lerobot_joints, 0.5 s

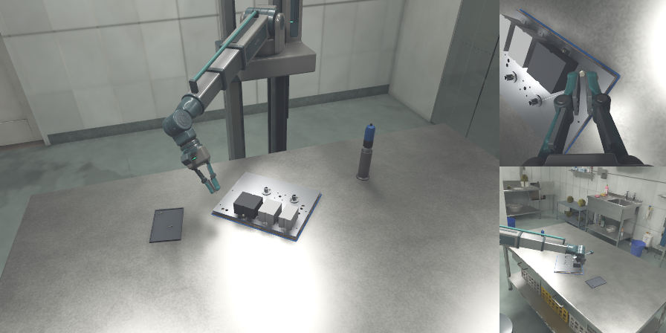R joints 38 80 136 136 38 -71 -34, 734 -363 108, 50 34 -79, -11 -89 -45, 6. Torso joints 690. Base. Camera 1682 -464 831, -80 19 -57, 25 97 -4
{"j1.pos": 37.7, "j2.pos": 79.7, "j3.pos": 135.9, "j4.pos": 135.7, "j5.pos": 37.6, "j6.pos": -70.8, "j7.pos": -34.0, "grip.pos": 6, "t1.pos": 690.0, "forward.pos": 0.0, "left.pos": 0.0, "turn_left.pos": 0.0}

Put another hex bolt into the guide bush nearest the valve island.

{"j1.pos": 35.0, "j2.pos": 80.5, "j3.pos": 132.8, "j4.pos": 132.7, "j5.pos": 32.2, "j6.pos": -74.7, "j7.pos": -53.5, "grip.pos": 4, "t1.pos": 690.0, "forward.pos": 0.0, "left.pos": 0.0, "turn_left.pos": 0.0}
